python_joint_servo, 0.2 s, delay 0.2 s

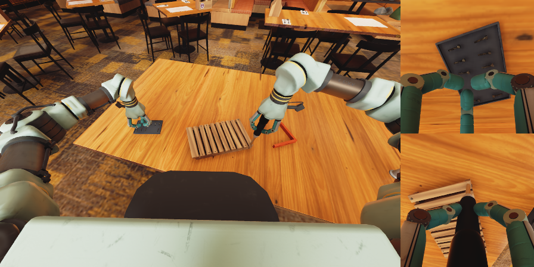R joints 87 51 -85 115 -127 112 57, 447 -241 166, 1 2 -100, -86 50 0, 22, tips 0 -17 146, 16 9 146, -18 12 146. L joints 70 45 -78 81 -136 104 15, 550 322 43, 0 0 -100, 97 22 0, 12, tips 0 14 132, 12 -7 132, -12 -7 133. Torso joints 333. Base. Camera 95 4 599, 59 1 -81, 2 -100 0
right.servo_j([1.516, 0.891, -1.478, 2.004, -2.224, 1.962, 0.996])
right.gripper.move(0.022)
right.move_thumb(0.000, -0.017, 0.146)
right.move_index(0.016, 0.009, 0.146)
right.move_middle(-0.018, 0.012, 0.146)
left.servo_j([1.220, 0.785, -1.354, 1.410, -2.376, 1.809, 0.267])
left.gripper.move(0.012)
left.move_thumb(0.000, 0.014, 0.132)
left.move_index(0.012, -0.007, 0.132)
left.move_middle(-0.012, -0.007, 0.133)
torso.move(0.333)
base.move(0.000, 0.000, 0.000)

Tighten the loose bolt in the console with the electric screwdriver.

right.servo_j([1.475, 0.894, -1.488, 2.002, -2.241, 1.929, 1.008])
right.gripper.move(0.008)
right.move_thumb(0.000, 0.004, 0.135)
right.move_index(-0.008, -0.005, 0.129)
right.move_middle(0.007, -0.004, 0.129)
left.servo_j([1.223, 0.781, -1.355, 1.404, -2.376, 1.811, 0.264])
left.move_middle(-0.011, -0.007, 0.132)
